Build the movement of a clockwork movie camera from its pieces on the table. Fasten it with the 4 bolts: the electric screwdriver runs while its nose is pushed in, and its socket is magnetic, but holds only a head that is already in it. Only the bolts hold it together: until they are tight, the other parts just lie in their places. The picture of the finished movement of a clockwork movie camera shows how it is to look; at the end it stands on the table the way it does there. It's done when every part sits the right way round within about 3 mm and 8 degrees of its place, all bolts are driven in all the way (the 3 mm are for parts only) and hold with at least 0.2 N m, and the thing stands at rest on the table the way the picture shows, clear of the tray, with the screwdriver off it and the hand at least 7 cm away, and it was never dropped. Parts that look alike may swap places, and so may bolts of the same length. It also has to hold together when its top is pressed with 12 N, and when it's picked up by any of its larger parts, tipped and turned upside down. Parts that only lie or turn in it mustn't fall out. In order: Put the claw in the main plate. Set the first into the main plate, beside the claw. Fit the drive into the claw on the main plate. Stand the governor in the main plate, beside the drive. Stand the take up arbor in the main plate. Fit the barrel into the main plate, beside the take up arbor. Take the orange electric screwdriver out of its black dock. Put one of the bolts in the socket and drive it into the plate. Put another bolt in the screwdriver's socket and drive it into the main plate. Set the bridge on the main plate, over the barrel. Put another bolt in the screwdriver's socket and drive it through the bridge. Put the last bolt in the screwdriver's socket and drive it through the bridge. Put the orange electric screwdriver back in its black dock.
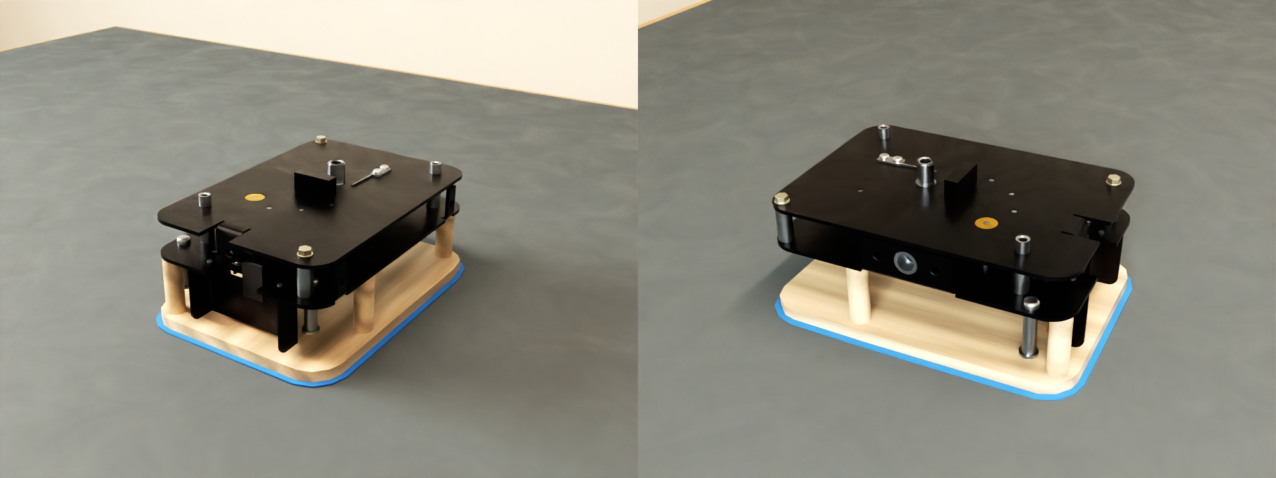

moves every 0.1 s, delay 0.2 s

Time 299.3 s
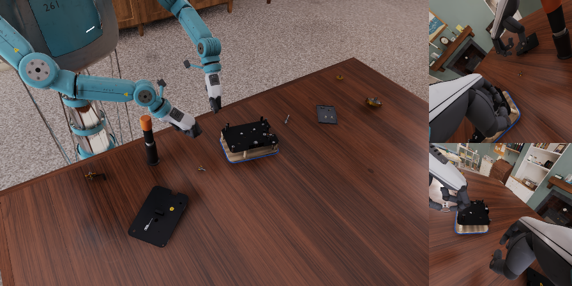C546 R480701457511598518591497460006t518532606i518563608m507543574e385630445 L502702489504600498475503597005t517469607i518440608m506456567e461632573

R506501507486493496500
R504502505489495497500e506497505
R502501504493497498500
R501500501496498499500
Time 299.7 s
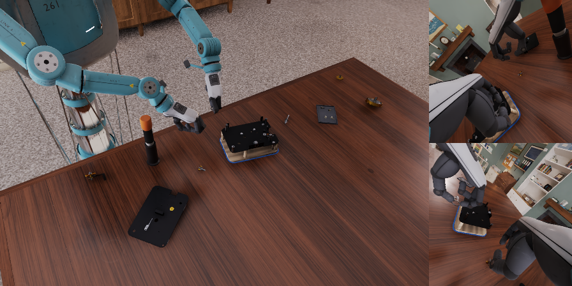C546 R483702459516599499595485471006t518532606i518563608m507543574e388629448 L501702489504600498475503597005t517469607i518440608m506456567e461633573

hold
hold
hold
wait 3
B501504497
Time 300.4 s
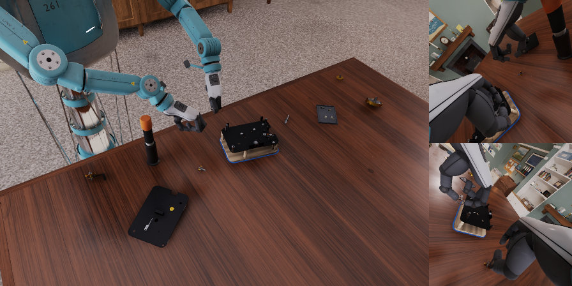C546 R483702459517599496595483473006t518532606i518563608m507543574e388628448 L502702489504600498475503597005t517469607i518440608m506456567e461633573

B503513491
L501500501 B506524482
B510535474
B513544467
